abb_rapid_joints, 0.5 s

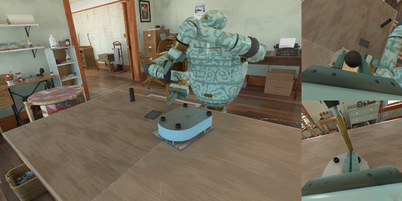R joints 89 21 -98 113 45 -113 -47, 588 -42 182, 92 -2 -38, -1 -100 3, 3. L joints 112 9 -75 55 139 -99 6, 613 -33 357, 5 -54 -84, -97 -24 10, 37. Torso joints 251. Base. Camera 1301 439 535, -71 -61 -37, -63 78 -8
T_ROB_R: MoveAbsJ [89.4,20.6,-97.6,113.0,44.6,-113.0,-47.0], vmax, fine, tool0;
T_ROB_R: g_MoveTo 2.9;
T_ROB_L: MoveAbsJ [112.2,8.7,-74.8,55.1,139.0,-99.4,6.0], vmax, fine, tool0;
T_ROB_L: g_MoveTo 37.0;
Set_torso [251.5];
Set_base [0.0,0.0,0.0];

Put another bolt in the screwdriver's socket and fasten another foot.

T_ROB_R: MoveAbsJ [89.9,20.1,-98.2,112.8,45.7,-114.6,-49.1], vmax, fine, tool0;
T_ROB_R: g_MoveTo 0.0;
T_ROB_L: MoveAbsJ [111.8,9.3,-74.7,55.9,138.7,-99.0,5.9], vmax, fine, tool0;
T_ROB_L: g_MoveTo 27.1;
